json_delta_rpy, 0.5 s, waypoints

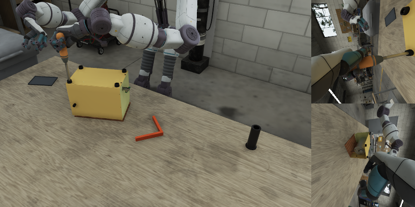R 772 -327 258, 79 14 -60, -18 98 0, 16, tips 24 33 133, 26 83 135, 9 54 92. L 911 -15 372, 86 -23 -45, 23 97 -6, 0, tips 86 -117 98, 31 -40 87, 7 -41 72. Base. Camera 1609 871 856, -71 -39 -58, -48 88 0

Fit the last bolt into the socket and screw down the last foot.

{"right": {"position": {"x": -0.2, "y": 0.1, "z": 0.1}, "rotation": {"roll": 0.0, "pitch": 0.0, "yaw": 0.3}, "thumb": {"thumb_x": 0.0, "thumb_y": -0.2, "thumb_z": 0.0}, "index": {"index_x": 0.3, "index_y": -0.3, "index_z": -0.1}, "middle": {"middle_x": 0.0, "middle_y": 0.0, "middle_z": 0.1}}, "left": {"position": {"x": -3.6, "y": -3.6, "z": -0.4}, "rotation": {"roll": 0.4, "pitch": 0.4, "yaw": -0.2}, "thumb": {"thumb_x": -1.9, "thumb_y": -0.5, "thumb_z": 0.8}, "index": {"index_x": 0.3, "index_y": -0.4, "index_z": -5.4}, "middle": {"middle_x": 0.7, "middle_y": -5.6, "middle_z": -2.1}}, "base": {"forward": 0.0, "left": 0.1, "turn_left": 0.0}}
